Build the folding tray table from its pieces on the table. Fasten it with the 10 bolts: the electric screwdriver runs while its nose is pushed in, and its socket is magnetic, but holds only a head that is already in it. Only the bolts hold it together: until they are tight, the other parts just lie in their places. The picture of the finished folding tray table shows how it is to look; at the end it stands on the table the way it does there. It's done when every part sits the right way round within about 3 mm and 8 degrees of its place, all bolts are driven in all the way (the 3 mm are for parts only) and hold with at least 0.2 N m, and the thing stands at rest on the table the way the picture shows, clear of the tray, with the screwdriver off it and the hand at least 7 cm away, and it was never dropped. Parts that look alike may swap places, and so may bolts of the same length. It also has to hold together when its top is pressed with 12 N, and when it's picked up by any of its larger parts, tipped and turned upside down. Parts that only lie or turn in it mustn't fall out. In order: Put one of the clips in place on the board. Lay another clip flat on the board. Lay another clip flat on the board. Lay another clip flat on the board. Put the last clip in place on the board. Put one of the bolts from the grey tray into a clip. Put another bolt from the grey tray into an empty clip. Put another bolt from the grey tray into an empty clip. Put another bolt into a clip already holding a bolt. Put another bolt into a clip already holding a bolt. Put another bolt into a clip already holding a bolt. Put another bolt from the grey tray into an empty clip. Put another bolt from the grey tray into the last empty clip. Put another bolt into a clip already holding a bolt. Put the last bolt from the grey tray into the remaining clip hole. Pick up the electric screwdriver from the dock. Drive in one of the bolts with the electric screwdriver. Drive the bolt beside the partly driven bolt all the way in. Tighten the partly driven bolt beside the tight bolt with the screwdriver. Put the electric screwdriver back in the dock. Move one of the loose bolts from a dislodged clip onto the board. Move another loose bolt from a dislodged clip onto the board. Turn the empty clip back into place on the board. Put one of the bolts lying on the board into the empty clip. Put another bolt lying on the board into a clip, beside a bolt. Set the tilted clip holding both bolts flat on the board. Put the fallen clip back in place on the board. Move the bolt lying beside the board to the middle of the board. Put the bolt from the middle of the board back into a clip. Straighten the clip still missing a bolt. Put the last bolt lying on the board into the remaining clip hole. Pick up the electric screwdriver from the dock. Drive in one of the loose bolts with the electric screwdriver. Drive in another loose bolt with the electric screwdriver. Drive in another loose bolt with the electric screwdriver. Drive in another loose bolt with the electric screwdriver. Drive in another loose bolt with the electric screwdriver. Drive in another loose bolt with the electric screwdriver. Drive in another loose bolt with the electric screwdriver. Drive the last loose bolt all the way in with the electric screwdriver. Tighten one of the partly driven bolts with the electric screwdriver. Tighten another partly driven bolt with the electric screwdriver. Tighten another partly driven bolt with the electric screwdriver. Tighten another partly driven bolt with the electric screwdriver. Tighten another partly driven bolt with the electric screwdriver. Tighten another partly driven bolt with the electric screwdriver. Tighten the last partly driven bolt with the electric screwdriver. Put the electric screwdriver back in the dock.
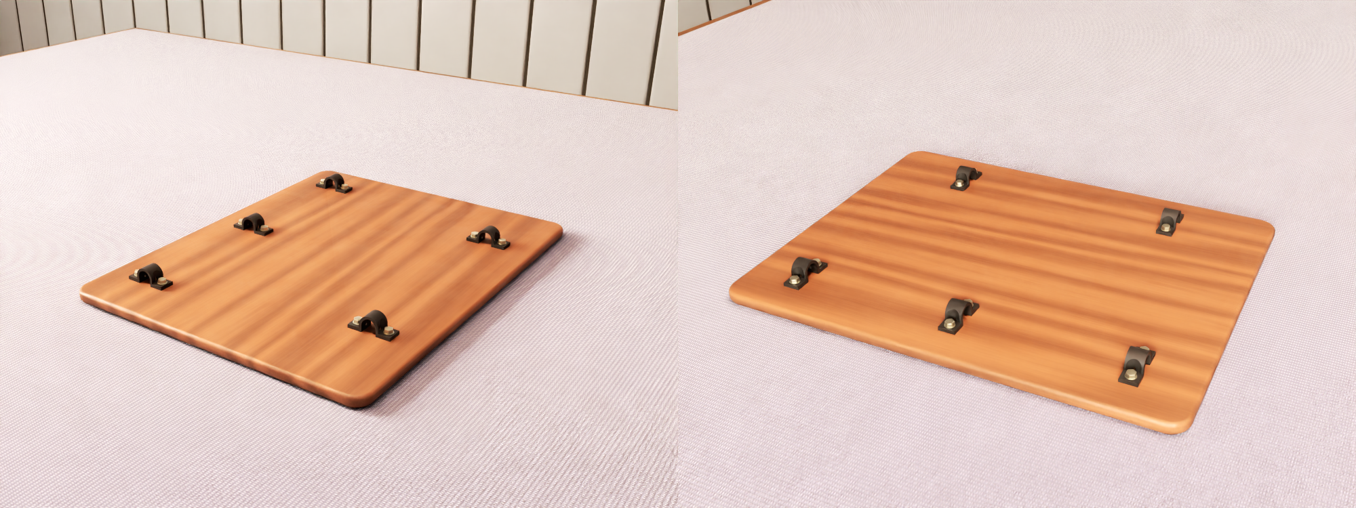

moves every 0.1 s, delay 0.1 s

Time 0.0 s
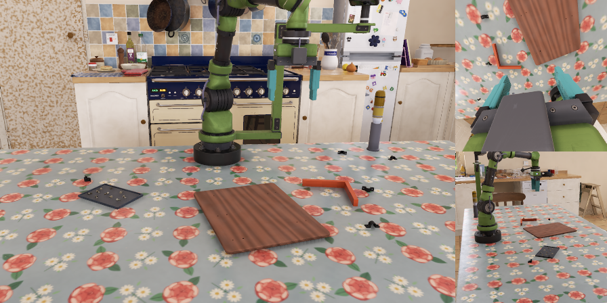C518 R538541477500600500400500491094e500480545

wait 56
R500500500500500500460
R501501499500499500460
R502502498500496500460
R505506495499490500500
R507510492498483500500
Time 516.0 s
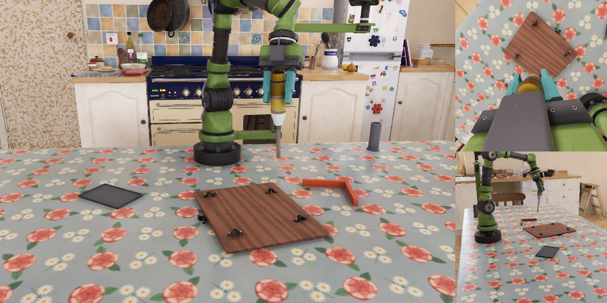C518 R534541468496595468404505527041e497478552

R556499515500469496500
R556500518500470495500
R555500522500470495500
R553499526500471495500
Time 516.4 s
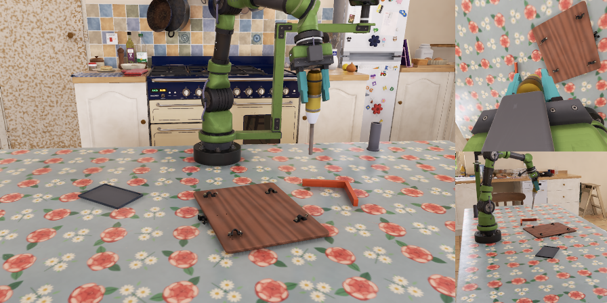C518 R558541474516595472402511482041e500479550

R552498527499471495500
R550498529499471495500
R547498532499472495500
R545498535499473495500
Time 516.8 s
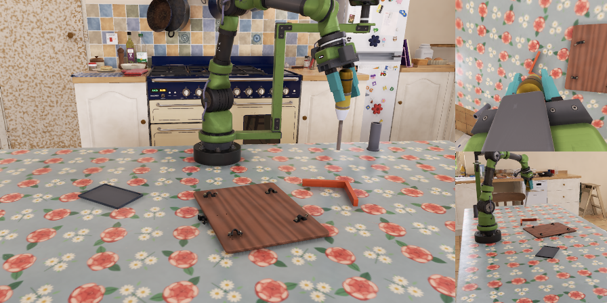C518 R577541484531593480417516447041e503480548

R543498537499473494500
R541498540499473494500
R539498542498474494500
R537498545498474494500
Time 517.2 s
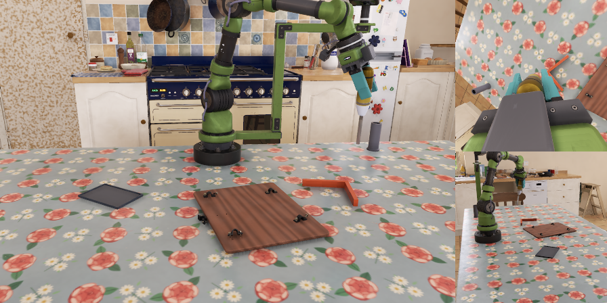C518 R598540502545589495450521416041e507481546

R536498545499475494500
R534497547499475493500
R531498550499475493500
R529498552499476492500
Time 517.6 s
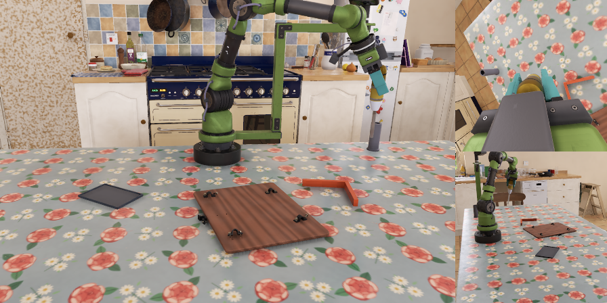C518 R614540521552584511486521403041e513484543

R527498553499477492500
R524498553499477492500
R521498554500477492500
R517498554500478492500
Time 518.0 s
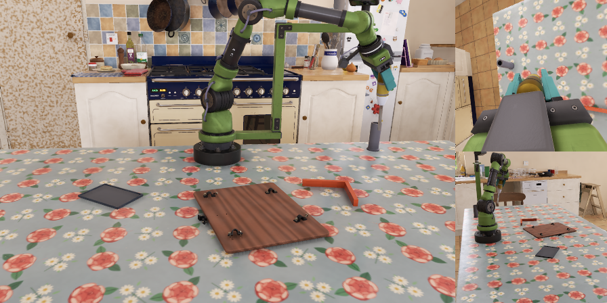C518 R626540544555579529523519404041e519486541

R515497554500478492500
R512497553500479492500
R510497551500480491500
R507498546501483492500
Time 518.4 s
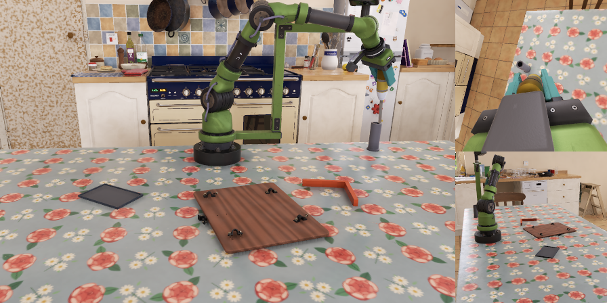C518 R632539566552573545553514417041e526490540

R505498537501486494500
R503498525501491496500
R501499514500495498500
R500499506
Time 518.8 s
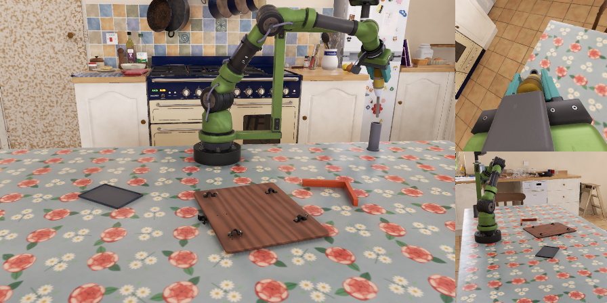C518 R634539580548568555568510428041e530493540

hold
hold
hold
hold
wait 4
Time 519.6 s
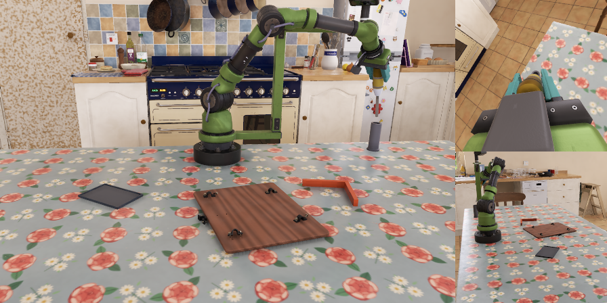C518 R634539581548568555569509428041e530493540

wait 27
R501502501
R502509504499500500500
R504515506498500501500
R505517506498500502500
R505517506497500502500
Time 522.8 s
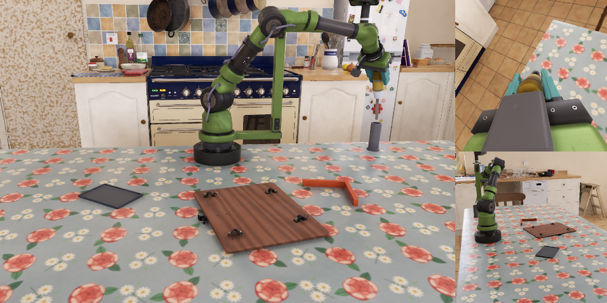C518 R636543583547570554569509428041e533494541

R505515507497500502500
R505513508496500502500
R505513508496500503500e511507504
R504513509496500503500
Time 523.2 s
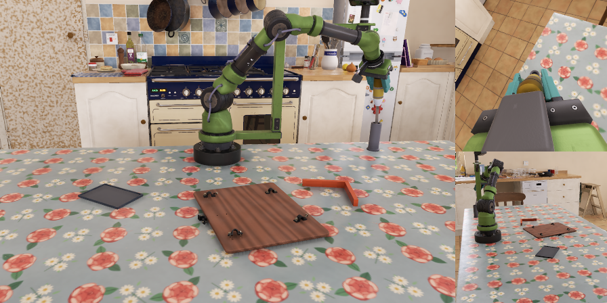C518 R638550586545574550569507428041e537497543

R505512507496500503500e512510502
R505512507495500503500
R505512506495500503500e512511502
R504511506496500503500
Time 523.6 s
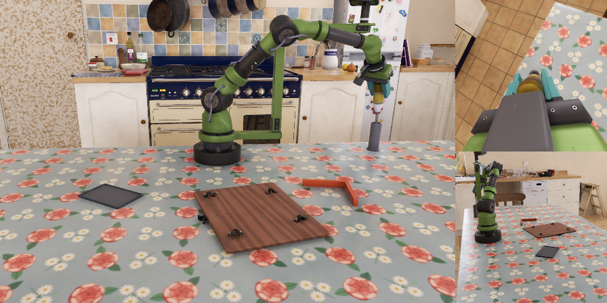C518 R640556589541580545568506427041e543501545

R504510505496500503500
R503510506495500503500e511509506
R503511506495500503500e512513502
R503509505496500503500e512514500
